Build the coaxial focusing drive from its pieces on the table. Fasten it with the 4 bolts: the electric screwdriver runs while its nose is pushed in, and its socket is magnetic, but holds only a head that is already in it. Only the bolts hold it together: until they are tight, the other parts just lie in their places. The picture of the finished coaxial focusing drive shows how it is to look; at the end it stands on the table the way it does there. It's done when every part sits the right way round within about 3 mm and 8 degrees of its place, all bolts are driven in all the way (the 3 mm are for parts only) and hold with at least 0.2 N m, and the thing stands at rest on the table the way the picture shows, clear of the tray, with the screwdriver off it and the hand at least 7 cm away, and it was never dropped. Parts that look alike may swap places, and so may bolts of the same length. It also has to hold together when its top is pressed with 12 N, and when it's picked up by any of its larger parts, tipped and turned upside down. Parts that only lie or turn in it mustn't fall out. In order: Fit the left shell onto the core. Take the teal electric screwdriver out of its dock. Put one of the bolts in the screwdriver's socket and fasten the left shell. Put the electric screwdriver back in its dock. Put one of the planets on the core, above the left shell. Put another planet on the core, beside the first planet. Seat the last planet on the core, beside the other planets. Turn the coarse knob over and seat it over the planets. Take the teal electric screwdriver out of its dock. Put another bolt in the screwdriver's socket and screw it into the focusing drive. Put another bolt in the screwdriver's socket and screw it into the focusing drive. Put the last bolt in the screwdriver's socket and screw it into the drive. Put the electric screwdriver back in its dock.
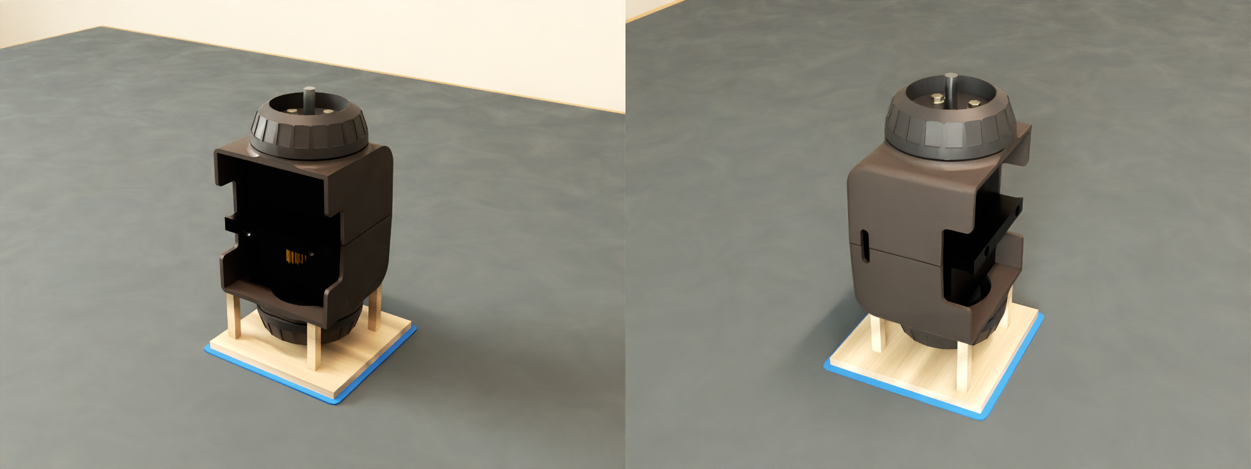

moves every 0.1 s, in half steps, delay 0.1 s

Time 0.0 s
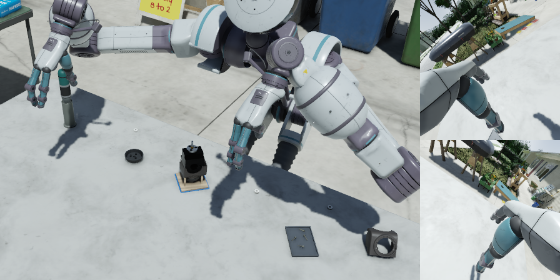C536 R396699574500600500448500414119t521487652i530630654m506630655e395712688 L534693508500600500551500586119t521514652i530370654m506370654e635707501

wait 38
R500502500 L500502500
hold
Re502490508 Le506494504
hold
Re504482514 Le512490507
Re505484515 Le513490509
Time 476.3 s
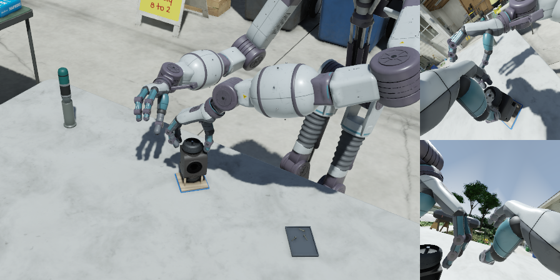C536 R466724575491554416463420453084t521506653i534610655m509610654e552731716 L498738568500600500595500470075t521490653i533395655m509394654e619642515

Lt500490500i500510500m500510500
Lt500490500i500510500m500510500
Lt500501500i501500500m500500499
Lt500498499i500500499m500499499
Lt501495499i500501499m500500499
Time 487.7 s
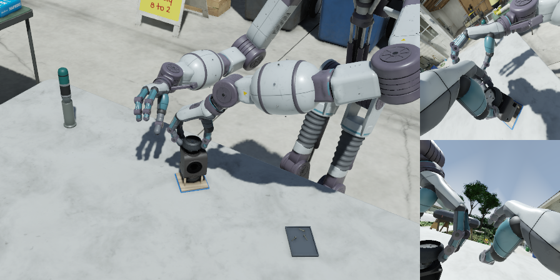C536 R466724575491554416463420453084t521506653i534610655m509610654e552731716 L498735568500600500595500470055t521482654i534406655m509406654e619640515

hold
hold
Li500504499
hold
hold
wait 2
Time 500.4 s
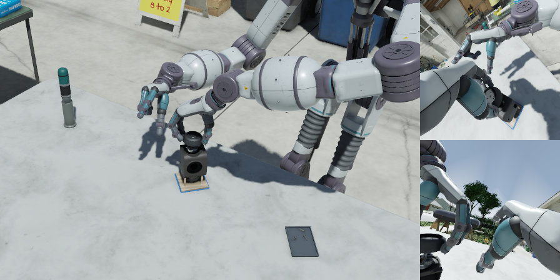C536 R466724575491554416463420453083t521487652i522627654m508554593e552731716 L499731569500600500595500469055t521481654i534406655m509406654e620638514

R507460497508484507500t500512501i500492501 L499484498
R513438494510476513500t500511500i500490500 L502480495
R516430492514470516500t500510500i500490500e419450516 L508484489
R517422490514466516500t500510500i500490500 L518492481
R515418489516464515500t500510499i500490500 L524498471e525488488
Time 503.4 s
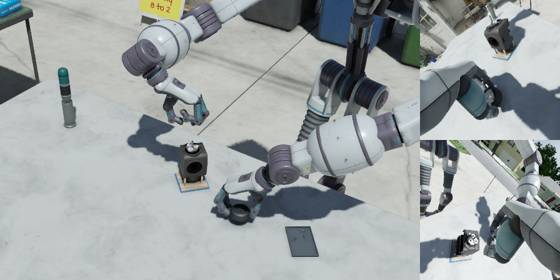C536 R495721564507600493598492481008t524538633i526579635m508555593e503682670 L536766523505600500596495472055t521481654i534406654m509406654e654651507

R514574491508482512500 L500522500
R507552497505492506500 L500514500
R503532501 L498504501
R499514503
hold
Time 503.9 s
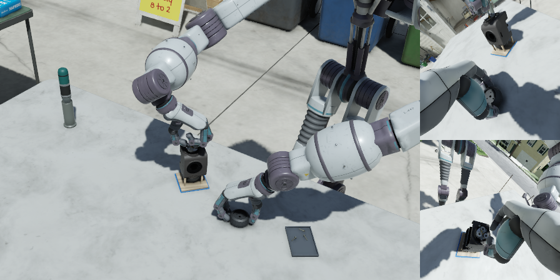C536 R497738563500600500600500494008t524538633i526579635m508555593e507684663 L536770523504600500596496472055t521481654i534406654m509406654e653654507

R502502499
hold
hold
hold
hold
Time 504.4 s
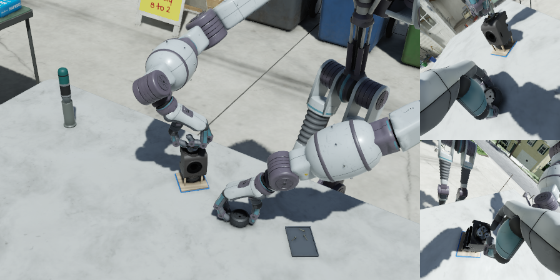C536 R498739563500600500600500494008t524538633i526579635m508555593e507685663 L536770523505600500596496472055t521481654i534406654m509406654e653654507

Li500504500
hold
hold
hold
hold
hold
hold
hold
hold
hold
hold
hold
hold
hold
hold
hold
Lt501490499
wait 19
Li499505499
hold
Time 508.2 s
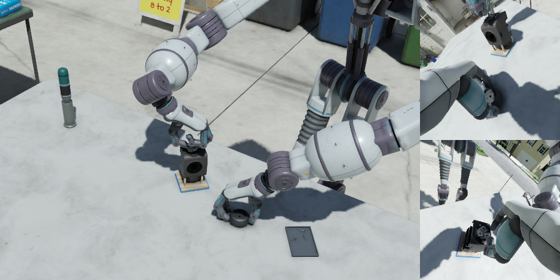C536 R498739563500600500600500494008t524538633i526579635m508555593e507685663 L536770523505600500596496472055t521481654i534406655m509406654e653654507

hold
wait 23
R500502500
R500508500
R500514500
R500516500
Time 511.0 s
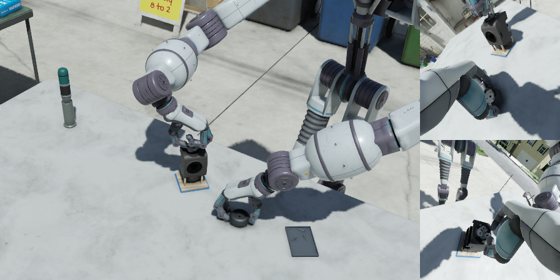C536 R497739563500600500600500494008t524538633i526579635m508555593e507685663 L536770523504600500596496472055t521481654i534406655m509406654e653654507

R499512503
R499508503
R499506503
hold
hold
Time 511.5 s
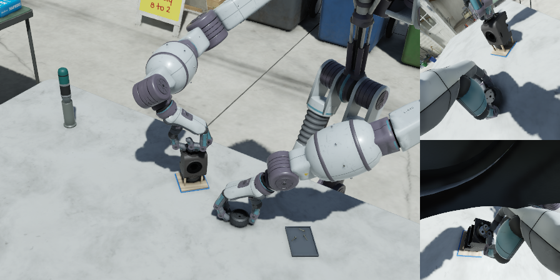C536 R497742564500600500600500494008t524538633i526579635m508555593e508686663 L536770523504600500596496472055t521481654i534406655m509406654e653654507

Rt500503500i500499500
Rt500507500i501495500
hold
Ri501495500
Rt500502500i500495500
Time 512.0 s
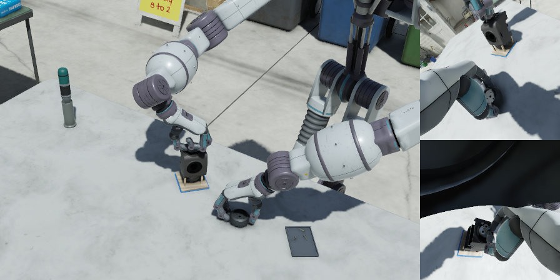C536 R497742564500600500600500494001t524543633i527575635m508555593e508686663 L536770523505600500596496472055t521481654i534406655m509406654e653654507

Rt500498499i500499499
Rt500500498i500498498m500500498
Rt501503497i501497498m500499496
Rt501505498i501495498 L500500500
Rm500500496
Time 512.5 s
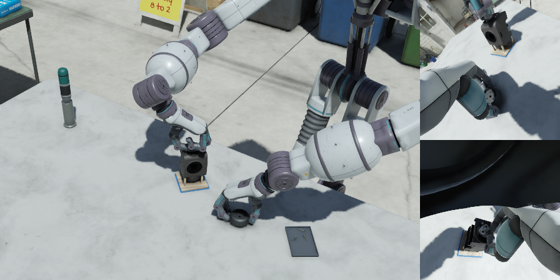C536 R497742564500600500600500494000t524543633i527572635m508555591e508686663 L536770523505600500596496472055t521481654i534406655m509406654e653654507

Rm500500496
Rm500500496
Rm500500496
R500498500m500500496
R500496500m500500496
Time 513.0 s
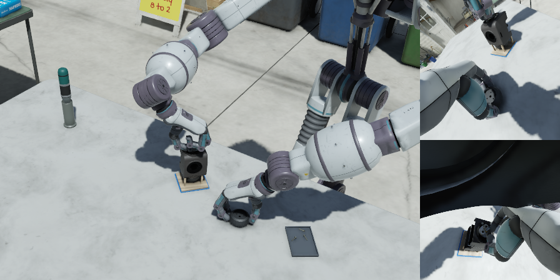C536 R497742564500600500600500494000t524543633i527572635m508554585e508686663 L536770523504600500596496472055t521481654i534406655m509406654e653654507

Rm500500496
Rm500501497
hold
Ri501495498m500501499
hold
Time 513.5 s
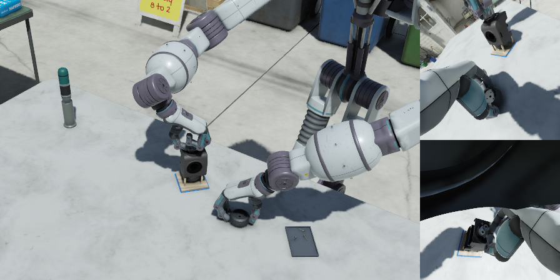C536 R497742564500600500600500494001t524543633i527572635m508555579e508686663 L536770523505600500596496472055t521481654i534406655m509406654e653654507

hold
Rt500506498
hold
hold
hold
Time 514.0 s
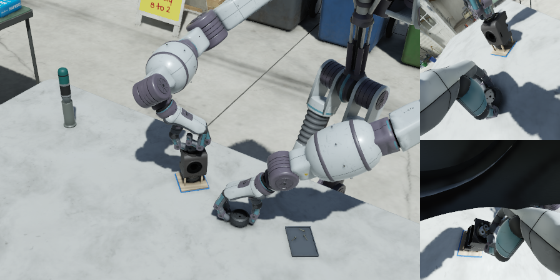C536 R497742564500600500600500494000t524543633i527572635m508556579e508686663 L536770523505600500596496472055t521481654i534406655m509406654e653654507

R500500500500504500500
R500498500500514500500
R500498500500524500500e495506527
R499498498498532501500
R497498499498536501500
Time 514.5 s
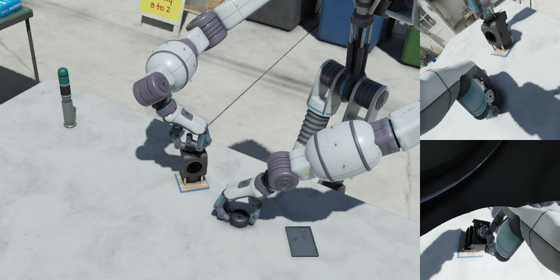C536 R498742564500600500599500483000t524543633i527572635m508556579e508686666 L536771523505600500596496472055t521481654i534406655m509406654e653654507

R498500501500538500500
R500500500500534500500
R500498500498528501500
R501500502497518499500
hold
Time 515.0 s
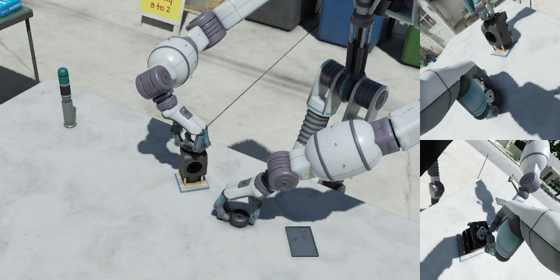C536 R497741563499600501590501456000t524543633i527572635m508556579e507690674 L536770523504600500596496472055t521481654i534406655m509406654e653654508

Rt501505497
R499500498500500500500
hold
R500500500t501505498
Li500504500
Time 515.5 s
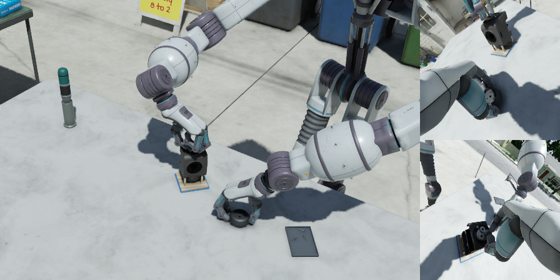C536 R497741563500600500589500454000t524543633i527572635m508556579e508691676 L536771523505600500596496472055t521481654i534406655m509406654e653654508

hold
hold
hold
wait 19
Li499505499
R501502502
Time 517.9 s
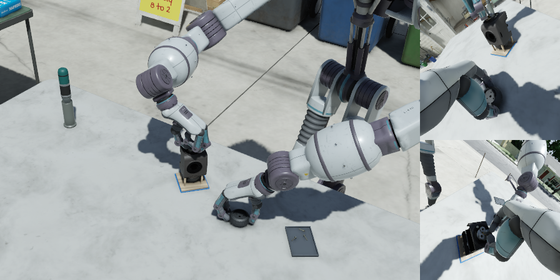C536 R497741563499600500589500454000t524543633i527572635m508556579e508691676 L536770523505600500596496472055t521481654i534406655m509406654e653654508

R502504504
R502506504
hold
R500502500t502505498
hold
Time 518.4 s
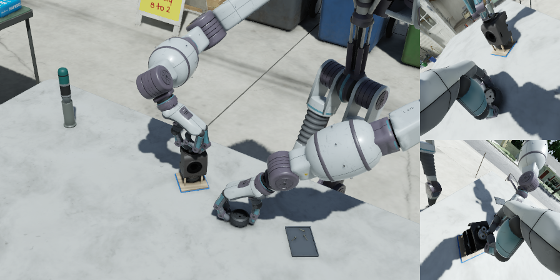C536 R497742564499600500589500454001t524543633i527572635m508556579e508692676 L536770523505600500596496472055t521481654i534406655m509406654e653654508

R500502500
hold
R501504502
hold
hold
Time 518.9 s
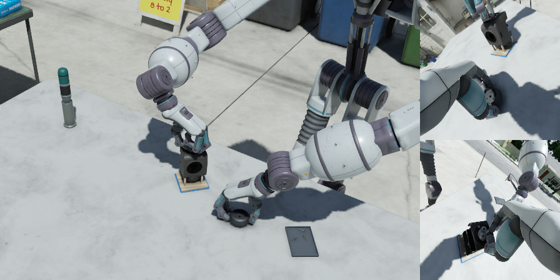C536 R497742564500600500589500454001t525543633i527572635m508556579e508692676 L536770523505600500596496472055t521481654i534406655m509406654e653654508

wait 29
Rt500504499i500497499
Rt500501500i500499500
Rt500499500i500501500
R500504500
Rt500498500i500502500
Ri500502500
Rt501495500i500504500
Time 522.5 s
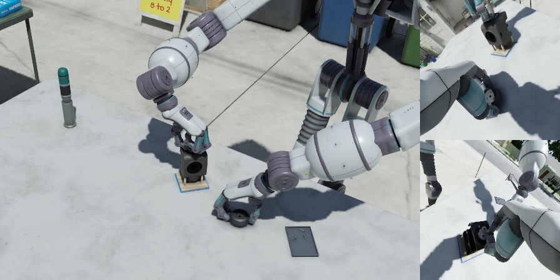C536 R497743564500600500589500454002t524541633i527573635m508556579e508692676 L536770523504600500596496472055t521481654i534406655m509406654e653654508

hold
Rt500498500i499503500m500499504
Rm500499508
Rm500498509
Rm500500508
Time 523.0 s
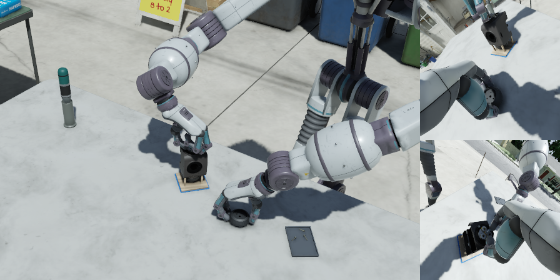C536 R497743564499600500589500454008t525537633i526577635m508554583e508692676 L536770523504600500596496472055t521481654i534406655m509406654e653654508

Rm500500506
Rm500501504
hold
hold
hold
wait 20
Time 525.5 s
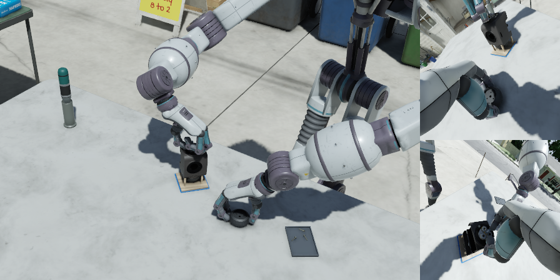C536 R497743564499600500589500454008t524538633i526578635m508554592e508692676 L536770523505600500596496472055t521481654i534406655m509406654e653654508

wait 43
R501496502
R501492502
R499486503
R499482503t500499500i500502500
R496486502500504500500t500496500i500505500
R494492501500510500500t500492501i499508500
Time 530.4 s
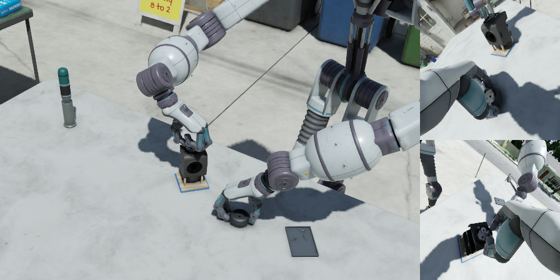C536 R497740565499600500589501454009t524537633i526579635m508554593e507691677 L536770523504600500596496472055t521481654i534406655m509406654e653654508

R488496503500514500500t500490501i499510500
R483494506500518500500t500489502i498510501
R479494507500520500500t497489506i498510506
R477494507500522500500t498490510i497509511
R477492507500522500500t496494509i498506509
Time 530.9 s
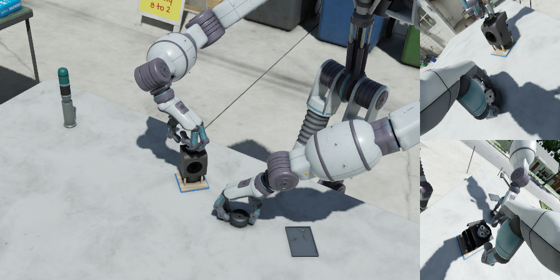C536 R494738566499600500581501442032t523522638i524595639m508555593e507692681 L536770523504600500596496472055t521481654i534406655m509406654e653654508

R478492506500520500500t498498504
R485494505500516500500
R489496505498514501500
R493498503t502499500
R496502502
